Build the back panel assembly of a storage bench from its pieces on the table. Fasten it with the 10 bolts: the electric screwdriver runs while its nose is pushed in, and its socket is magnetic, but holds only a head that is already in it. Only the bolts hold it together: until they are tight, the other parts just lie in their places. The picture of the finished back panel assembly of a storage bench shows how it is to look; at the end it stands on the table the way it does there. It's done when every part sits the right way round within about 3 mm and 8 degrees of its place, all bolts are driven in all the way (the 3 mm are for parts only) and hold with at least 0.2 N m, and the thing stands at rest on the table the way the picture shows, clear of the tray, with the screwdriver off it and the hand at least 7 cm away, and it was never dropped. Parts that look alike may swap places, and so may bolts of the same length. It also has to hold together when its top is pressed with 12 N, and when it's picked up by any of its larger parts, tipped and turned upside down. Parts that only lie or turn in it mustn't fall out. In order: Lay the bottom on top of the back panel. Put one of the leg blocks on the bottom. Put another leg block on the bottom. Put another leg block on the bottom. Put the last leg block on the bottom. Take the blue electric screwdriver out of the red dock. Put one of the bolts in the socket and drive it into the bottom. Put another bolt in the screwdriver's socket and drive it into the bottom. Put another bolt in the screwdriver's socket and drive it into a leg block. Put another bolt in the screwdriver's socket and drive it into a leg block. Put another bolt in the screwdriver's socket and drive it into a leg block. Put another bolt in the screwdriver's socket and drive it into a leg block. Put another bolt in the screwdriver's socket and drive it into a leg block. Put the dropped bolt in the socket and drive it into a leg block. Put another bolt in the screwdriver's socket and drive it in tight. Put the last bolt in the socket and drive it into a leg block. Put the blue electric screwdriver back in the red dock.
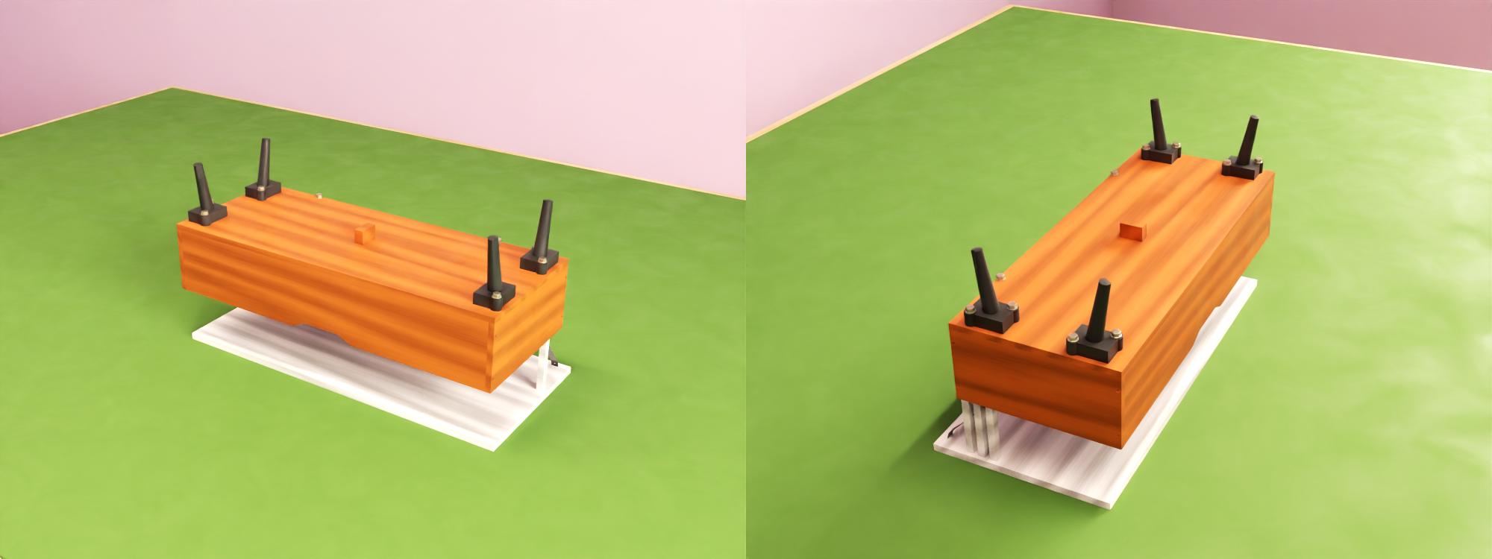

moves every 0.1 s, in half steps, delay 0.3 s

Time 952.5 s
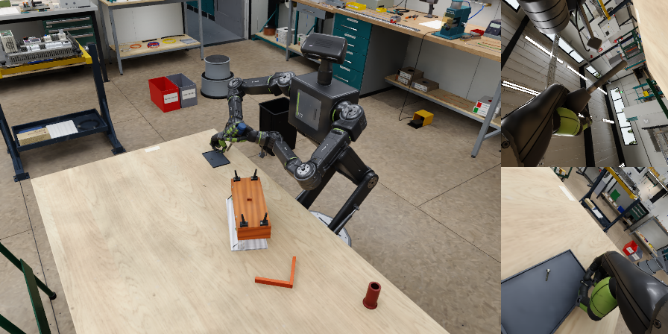C534 R459767686497600502420496560002t518535606i518560608m507544574r490540566l478539559e483701743 L473709622420493440555531423000t516457624i517448623m506458578r490462574l477464572e557716563

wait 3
R503498498
R503500498
hold
R503500501
R503500501
R503502501
hold
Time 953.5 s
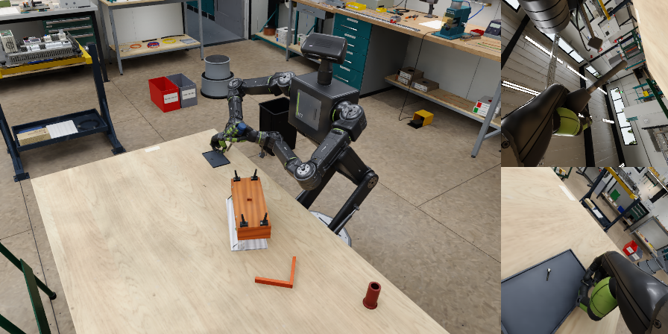C534 R459768686497600502420496560002t518535606i518560608m507544574r490540566l478539559e483702743 L473709622420493440555531423000t516457624i517448623m506458578r490462574l477464572e557716563

R502500499
R502500499
R502500499
R502500499
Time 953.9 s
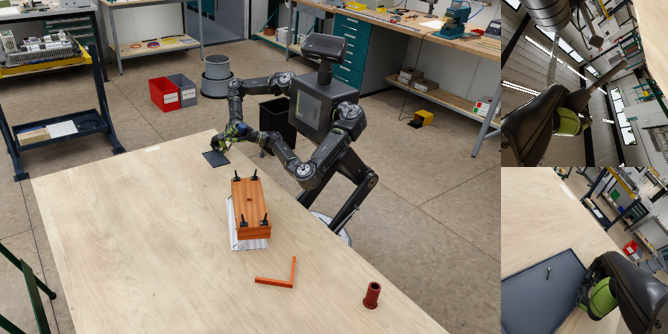C534 R459768686497600502420496560002t518535606i518560608m507544574r490540566l478539559e483702743 L473709622420493440555531423000t516457624i517448623m506458578r490462574l477464572e557716563

R502500499
R503500498
R504500495
R504502491
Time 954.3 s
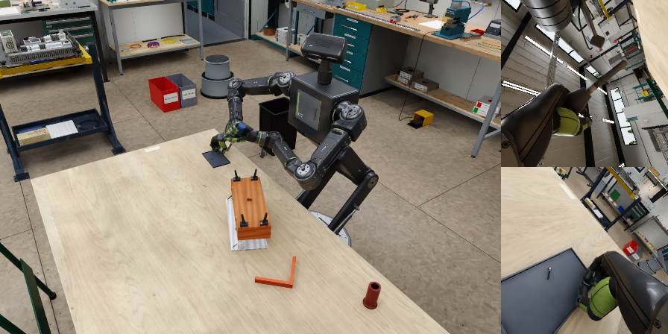C534 R459769686497600502420496560002t518535606i518560608m507544574r490540566l478539559e483702743 L473709622420493440556531423000t516457624i517448623m506458578r490462574l477464572e557716563

R503500486t499499501
R504500484
R505500481t500498501
R506500480
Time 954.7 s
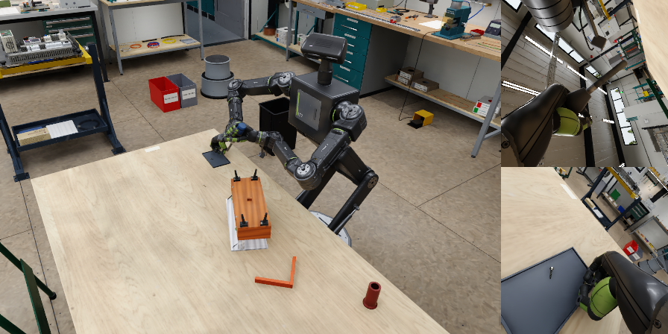C534 R459769685497600502420496560001t518536606i518559608m507544574r490540566l478539559e482703742 L474709622420493440555531423000t516457624i517448623m506458578r490462574l477464572e557716563

R506500480
R506500482i500499500
R507500484
R504500488t501498501
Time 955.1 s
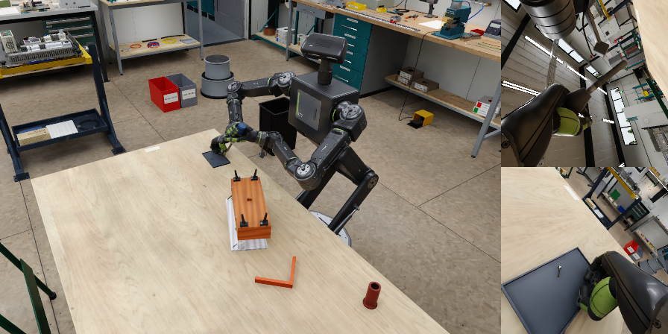C534 R459769681497600502420496560001t517535606i518560608m507544574r490540566l478539559e481705738 L473709622420493440556531423000t516457624i517448623m506458578r490462574l477464572e557716563

hold
Ri500500501
hold
Re560598515
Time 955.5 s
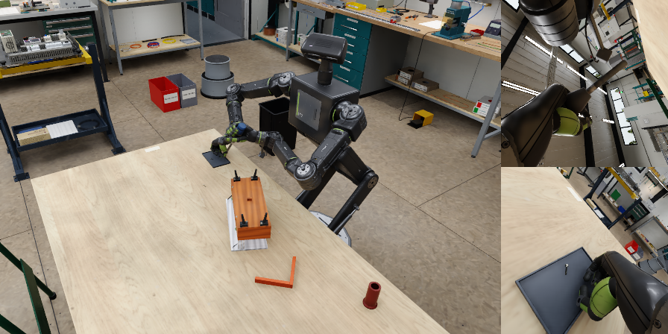C534 R460769678497600502420496560001t517535606i518559607m507544574r490540566l478539559e480706736 L473709622420493440556531423000t516457624i517448623m506458578r490462574l477464572e557716563

hold
hold
Rt499500500
Rt499500501i499501500
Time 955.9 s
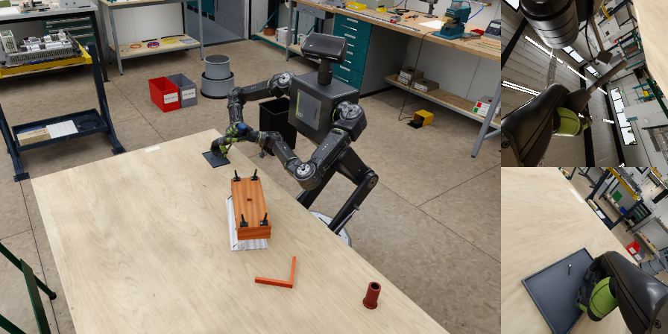C534 R460769677497600502419497559002t518534606i518559608m507544574r490540566l478539559e483711736 L473709622420493440555531423000t516457624i517448623m506458578r490462574l477464572e557716563

Ri499502500
hold
R503500501
Rt499500501
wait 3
R503486501i500499500
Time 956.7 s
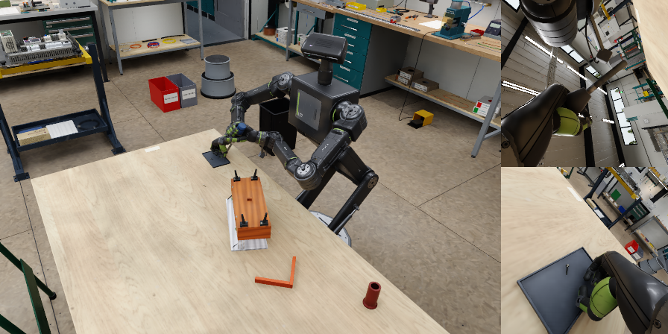C534 R460769678497600502420496560002t517535606i518560608m507544574r490540566l478539559e488718737 L473709622420493440555531423000t516457624i517448623m506458578r490462574l477464572e557716563

R505466501
R503446505500498500500e485470507
R500438512t501500499e474442516
R500452512
R501480509e494476509
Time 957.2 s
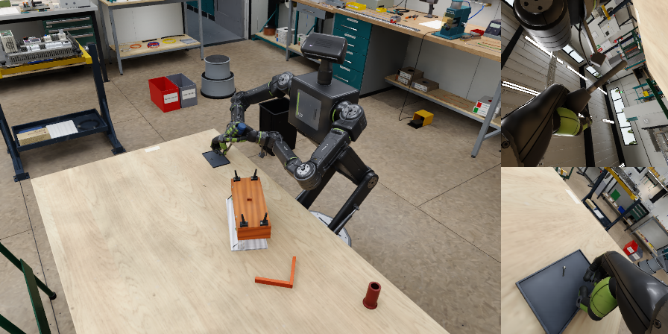C534 R460765678497600502420496560002t517534607i518559608m507544574r490540566l478539559e487717738 L473709623420493440555531423000t516457624i517448623m506458578r490462574l477464572e557716563

hold
hold
hold
hold
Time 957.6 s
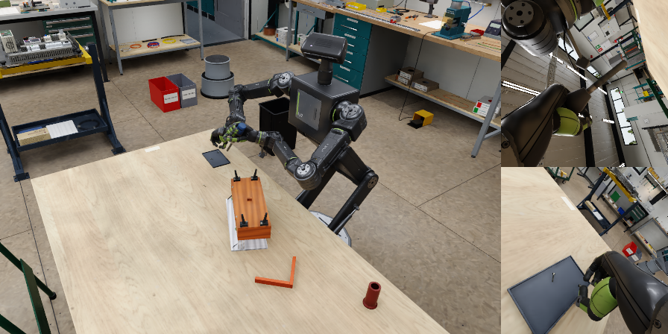C534 R460757681497600502420496559002t518535606i518559608m507544574r490540566l478539559e484709740 L473709622420493440555531423000t516457624i517448623m506458578r490462574l477464572e557716563

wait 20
Lt503485494
hold
hold
hold
hold
hold
hold
hold
hold
hold
hold
hold
hold
hold
hold
Lt502486494
R503494501
R503478501e492480502
R502456499e481454500 Lt502486495
R502438499e474432499
R502430499e475424501
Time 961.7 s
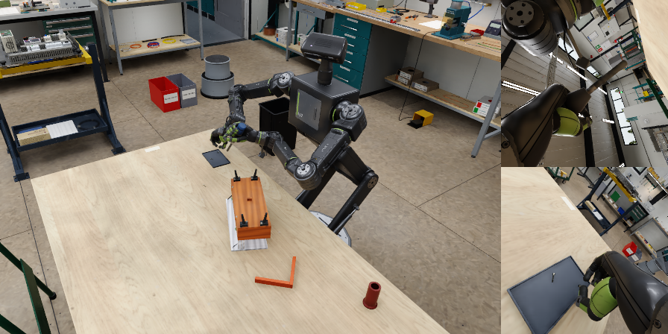C534 R460757681497600502420496559002t518535606i518559608m507544574r490540566l478539559e484708740 L473709622420493440556531423000t516457624i517448623m506458578r490462574l477464572e557716563

R503442501e484438500
R504460500e491458501
R503478501
hold
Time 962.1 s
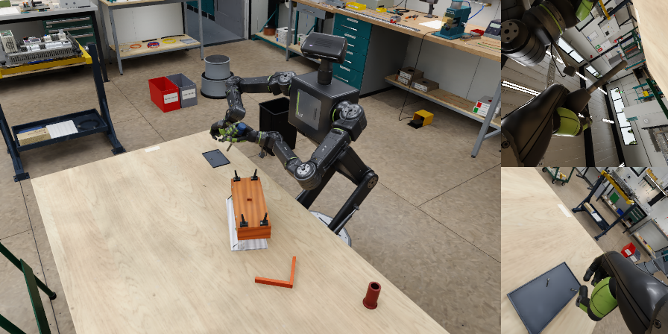C534 R460745681497600502420496559002t518535606i518559608m507544574r490540566l478539559e479695740 L473709622420493440556531423000t516457624i517448623m506458578r490462574l477464572e557716563

hold
hold
hold
hold
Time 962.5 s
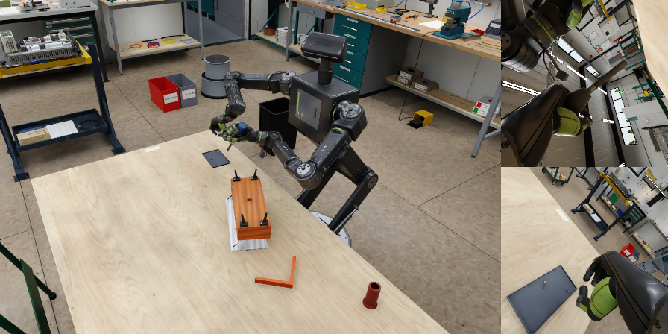C534 R460740681497600502420496559002t518535606i518559608m507544574r490540566l478539559e478690740 L473709622420493440556531423000t516457624i517448623m506458578r490462574l477464572e558716563

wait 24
B501497505
B503490518
B505482533
B508474547
B510467558
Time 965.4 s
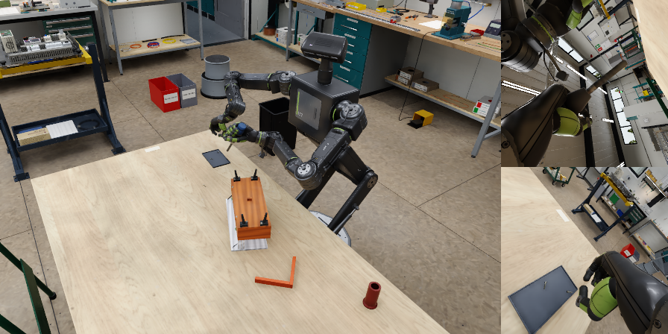C534 R459740680497600502419496558002t518535606i518559608m507544574r490540566l478539559e477690740 L474709621421493439556531423000t516457624i517448623m506458578r490462574l477464572e558716563

B512464565
B512462569
B512462568
B512465563
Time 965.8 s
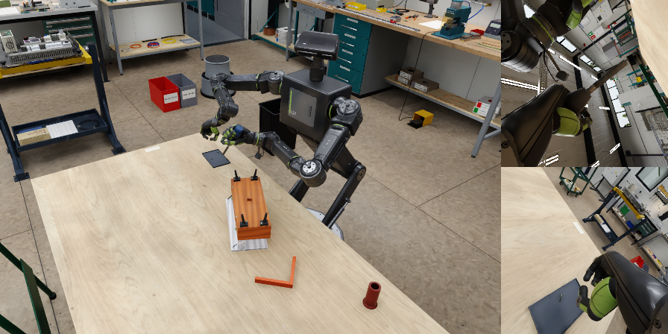C534 R448740668497600502411496545002t518535606i518559608m507544574r490540566l478539559e459690732 L471709613431493428567531433000t516457624i517448623m506458578r490462574l477464572e563716567

B510470555
B508475545
B505483530
B502492514
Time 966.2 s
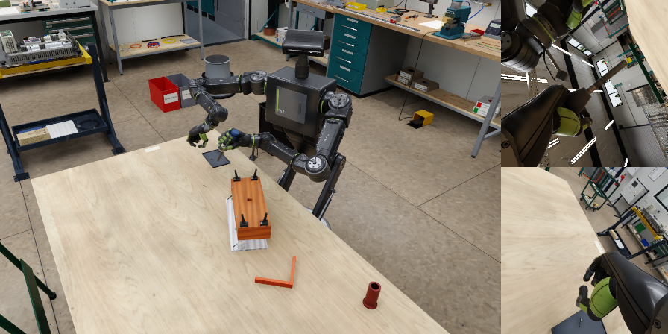C534 R436741651497600501404497526002t518535606i518559608m507544574r490540566l478539559e434690714 L469709601447493415580531448000t516457624i517448623m506458578r490462574l477464572e569716575

hold
hold
hold
hold
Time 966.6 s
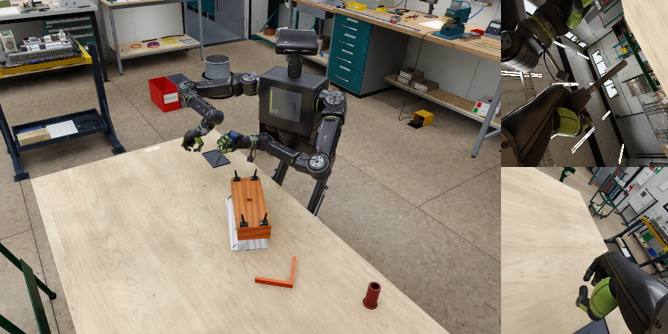C534 R432741643497600501402497519002t518535606i518559608m507544574r490540566l478539559e423690704 L470709596454493412583531454000t516457624i517448623m506458578r490462574l477464572e572716579

hold
hold
hold
hold
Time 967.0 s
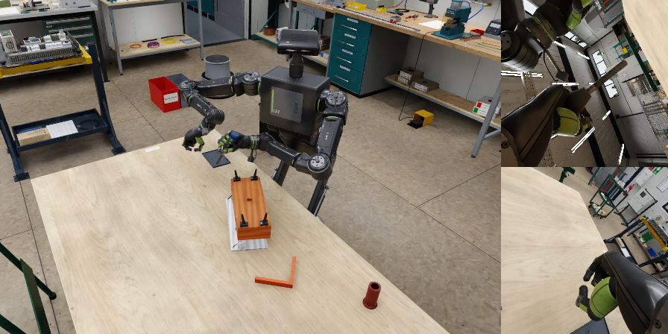C534 R433740643497600501402496519002t518535606i518559608m507544574r490540566l478539559e423690705 L470709597454493412583531454000t516457624i517448623m506458578r490462574l477464572e572716579

hold
hold
hold
hold
hold
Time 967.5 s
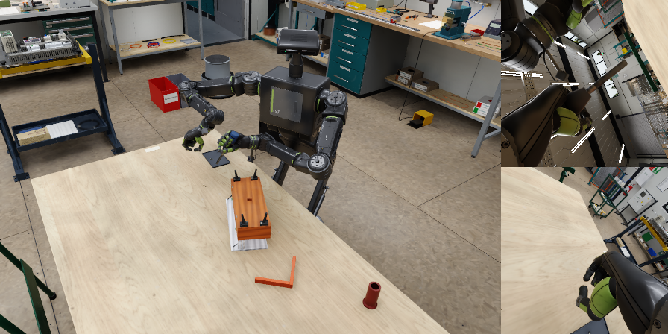C534 R433740643497600501402497519002t518535606i518559608m507544574r490540566l478539559e423690705 L470709597454493412583531454000t516457624i517448623m506458578r490462574l477464572e572716579

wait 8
R500494498500498500500
R489486493500494500500
R478478484500486500500
R471474477500472500500
R473476475500460500500
R479482476498452502500
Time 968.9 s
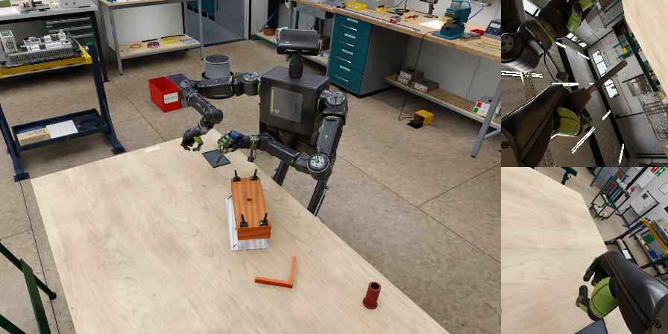C534 R430738642497600501401497514002t518535606i518559608m507544574r490540566l478539559e423688706 L470709597454493412583531454000t516457624i517448623m506458578r490462574l477464572e571716579

R486488479498448502500
R490490479498446500500
R494492479498446500500
R496494480500446500500
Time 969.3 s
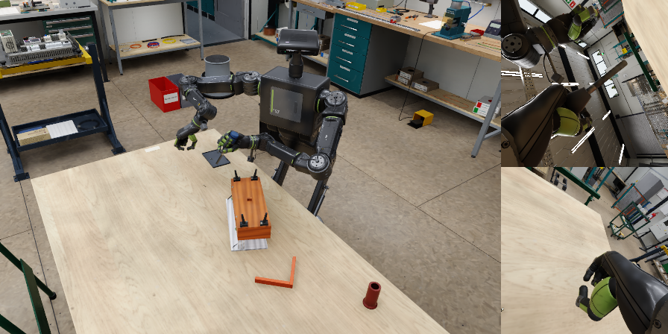C534 R425735637497600500401497484002t518535606i518559608m507544574r490540566l478539559e423686711 L470709597454493412583531454000t516457624i517448623m506458578r490462574l477464572e571716579

R498496482500446500500
R500498482498446500500
R500500482498446500500
R500502482498444500500
